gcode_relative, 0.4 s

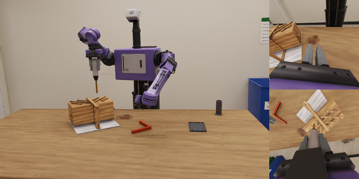R 523 -94 1125, 1 0 -100, 26 -97 0, 35. L 510 188 911, -68 -63 -38, -51 77 -38, 14. Base. Camera 1859 765 1324, -89 -39 -21, -40 92 -4

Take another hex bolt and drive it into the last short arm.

T1 G91 G1 X5.1 Y-54.2 Z-16.9 A0.0 B0.0 C0.0 S1.3
T2 G91 G1 X-11.4 Y81.1 Z-24.2 A0.0 B-20.8 C-18.8 S13.8
